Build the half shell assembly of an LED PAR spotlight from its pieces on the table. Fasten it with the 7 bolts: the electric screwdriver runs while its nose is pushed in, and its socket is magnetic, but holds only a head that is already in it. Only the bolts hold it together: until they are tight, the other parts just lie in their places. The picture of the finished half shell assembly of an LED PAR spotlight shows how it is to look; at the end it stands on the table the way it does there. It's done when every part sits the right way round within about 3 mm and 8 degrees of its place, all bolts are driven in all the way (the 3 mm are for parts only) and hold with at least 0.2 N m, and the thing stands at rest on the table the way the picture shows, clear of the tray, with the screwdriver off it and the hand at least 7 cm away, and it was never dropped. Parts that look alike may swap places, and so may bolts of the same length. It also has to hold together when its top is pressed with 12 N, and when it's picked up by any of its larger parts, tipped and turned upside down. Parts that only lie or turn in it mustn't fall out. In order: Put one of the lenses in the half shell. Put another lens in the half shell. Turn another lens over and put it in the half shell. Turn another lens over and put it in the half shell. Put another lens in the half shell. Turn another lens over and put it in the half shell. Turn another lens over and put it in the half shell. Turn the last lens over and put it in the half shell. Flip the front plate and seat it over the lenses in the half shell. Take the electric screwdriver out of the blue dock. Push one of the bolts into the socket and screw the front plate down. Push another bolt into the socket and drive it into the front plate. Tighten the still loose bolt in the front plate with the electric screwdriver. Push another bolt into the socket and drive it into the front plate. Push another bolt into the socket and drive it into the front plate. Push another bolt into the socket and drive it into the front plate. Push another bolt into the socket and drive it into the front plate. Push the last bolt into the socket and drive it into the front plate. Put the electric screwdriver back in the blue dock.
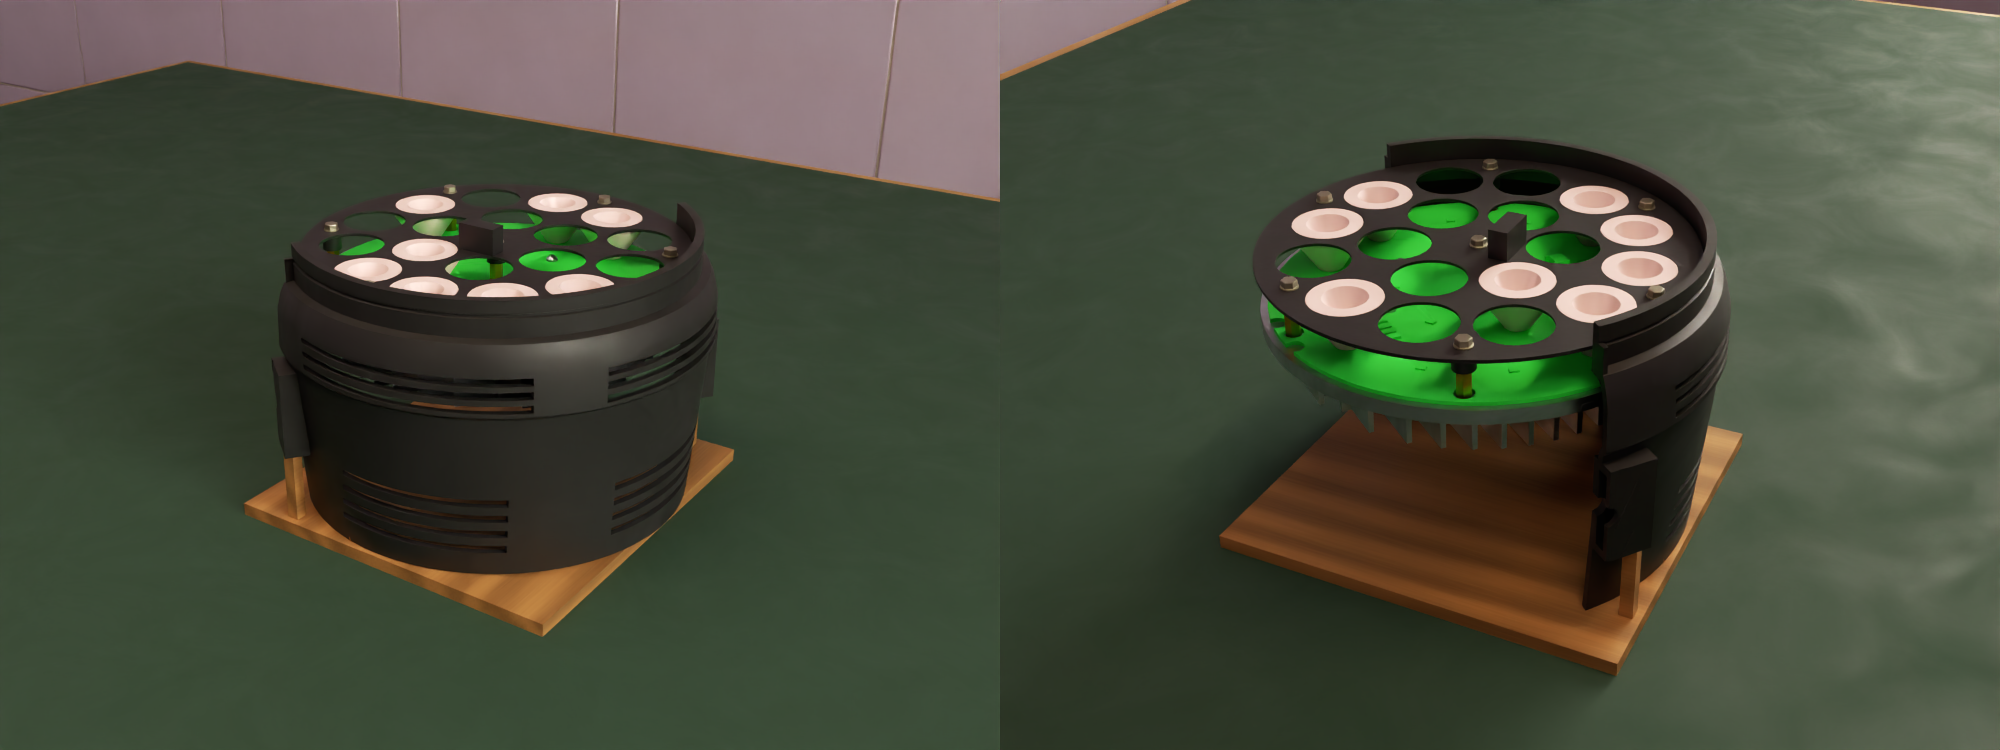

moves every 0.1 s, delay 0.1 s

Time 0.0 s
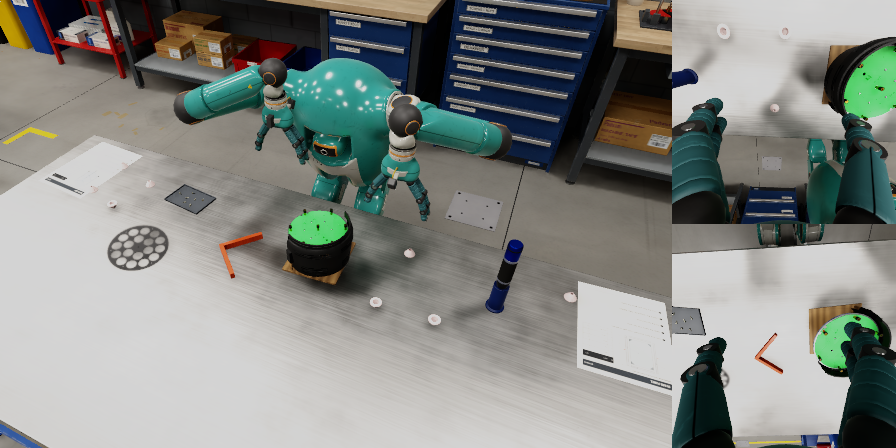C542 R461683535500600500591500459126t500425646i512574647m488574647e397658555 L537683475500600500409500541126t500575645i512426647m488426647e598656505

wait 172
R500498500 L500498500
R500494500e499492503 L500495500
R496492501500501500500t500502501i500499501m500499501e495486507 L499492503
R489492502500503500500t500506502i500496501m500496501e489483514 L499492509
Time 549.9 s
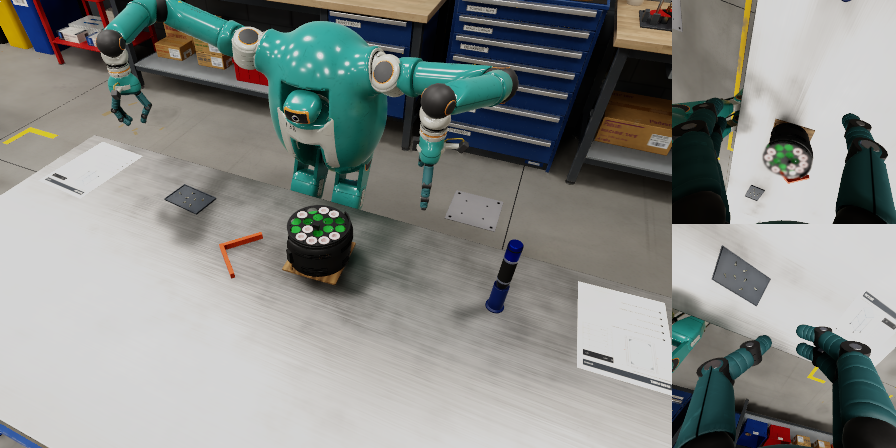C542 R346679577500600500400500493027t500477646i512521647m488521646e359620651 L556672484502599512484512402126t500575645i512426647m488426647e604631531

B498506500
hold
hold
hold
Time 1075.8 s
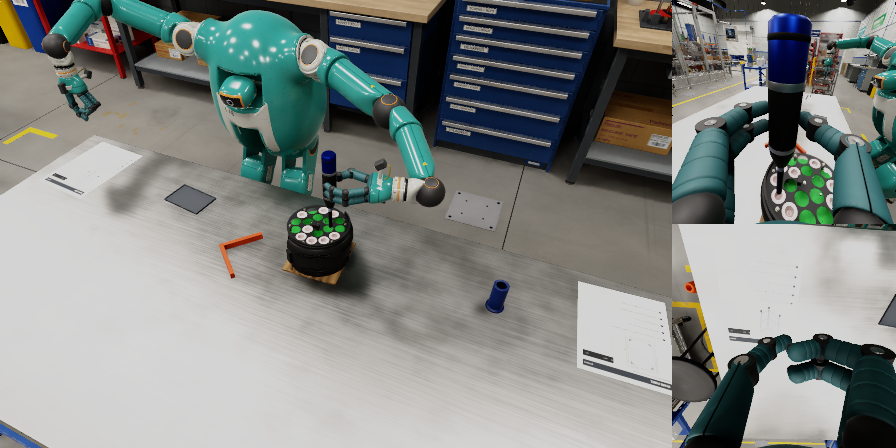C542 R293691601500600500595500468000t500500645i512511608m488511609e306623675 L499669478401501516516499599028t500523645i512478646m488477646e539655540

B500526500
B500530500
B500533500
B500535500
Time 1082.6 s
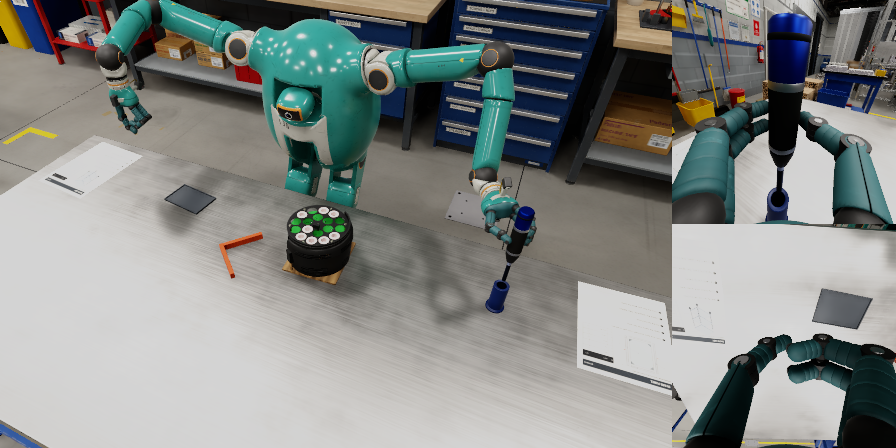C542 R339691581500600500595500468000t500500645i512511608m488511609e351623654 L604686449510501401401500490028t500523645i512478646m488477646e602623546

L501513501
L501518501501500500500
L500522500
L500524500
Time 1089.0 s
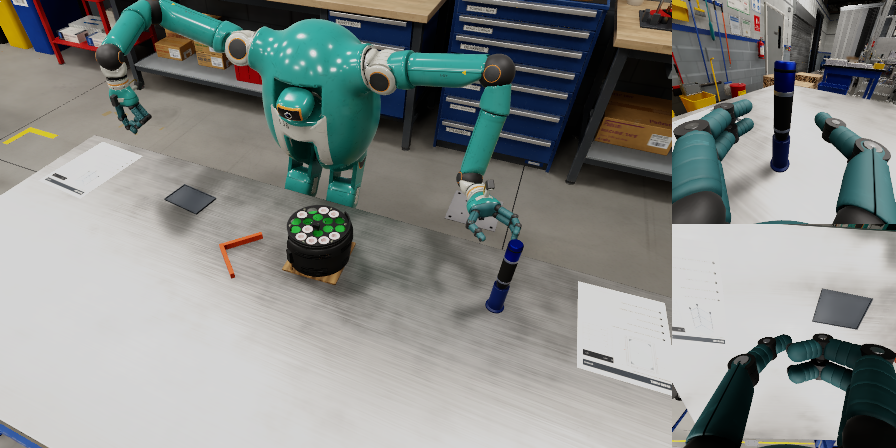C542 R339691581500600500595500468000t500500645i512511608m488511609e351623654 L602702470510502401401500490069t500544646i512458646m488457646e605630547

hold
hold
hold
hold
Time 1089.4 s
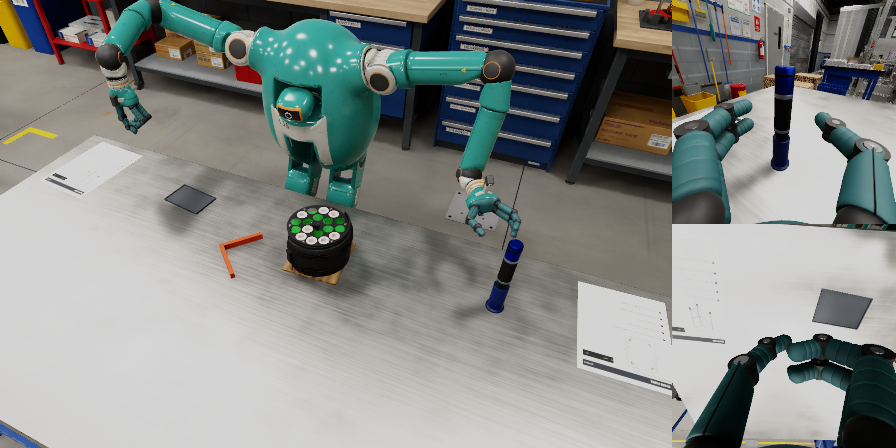C542 R339691581500600500595500468000t500500645i512511608m488511609e351623654 L602701471510502401401500490069t500544646i512458646m488457646e605628547

hold
hold
hold
hold
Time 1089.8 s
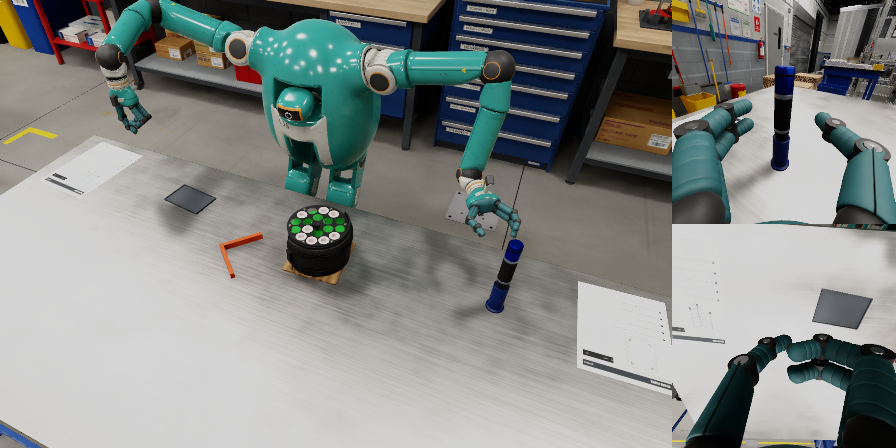C542 R339691581500600500595500468000t500500645i512511608m488511609e351623654 L602701471510501401401500490069t500544646i512458646m488457646e605628547

hold
hold
hold
hold
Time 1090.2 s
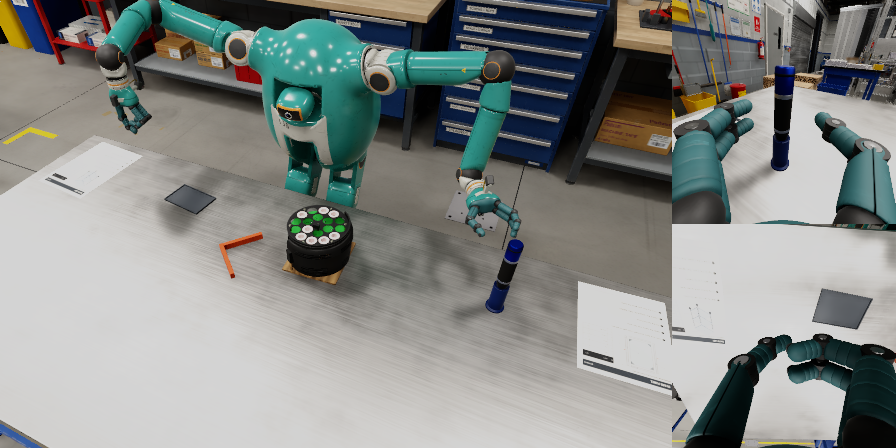C542 R339691581500600500595500468000t500500645i512511608m488511609e351623654 L602701471510501401401500490069t500544646i512458646m488457646e605628547

done
